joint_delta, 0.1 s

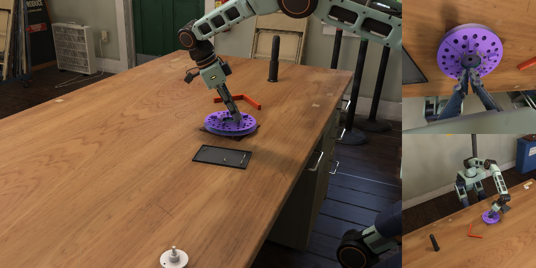R joints -8 67 -25 56 8 85 145, 568 -100 53, -43 -22 -88, 42 -91 2, 6. Torso joints 306. Base. Camera 156 946 509, 41 -81 -42, -89 -46 1

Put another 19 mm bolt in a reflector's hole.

R500500500500500500500505 B500500500
